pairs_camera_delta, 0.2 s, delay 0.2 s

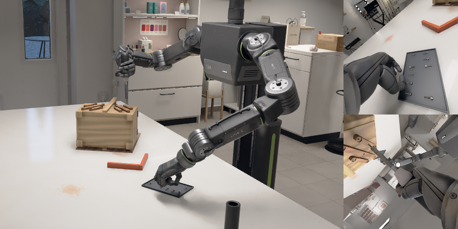R -211 -165 1804, -43 35 -83, 89 28 -35, 0, tips 14 40 102, 18 46 104, 4 29 98, -11 39 103, -23 38 91. L -15 233 1441, -5 88 47, 100 4 4, 3, tips 14 -28 90, 15 -51 92, 5 -36 62, -8 -34 55, -18 -33 50. Base. Camera 622, 4 -97 -26

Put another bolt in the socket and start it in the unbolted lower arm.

R: position x=-5 y=+7 z=+5 rotation rx=+1.5 ry=-1.8 rz=+1.0 thumb thumb_x=+5 thumb_y=+18 thumb_z=-8 index index_x=-1 index_y=-16 index_z=-8 middle middle_x=+0 middle_y=-1 middle_z=+0 little little_x=+0 little_y=-1 little_z=-1 | L: position x=+0 y=+0 z=+0 rotation rx=+0.1 ry=+0.0 rz=+0.0 thumb thumb_x=+0 thumb_y=+0 thumb_z=+0 index index_x=+0 index_y=+0 index_z=+0 middle middle_x=+0 middle_y=+0 middle_z=+0 ring ring_x=+0 ring_y=+0 ring_z=+0 little little_x=+0 little_y=+0 little_z=-1 | base forward=+0 left=+0 turn_left=+0.0
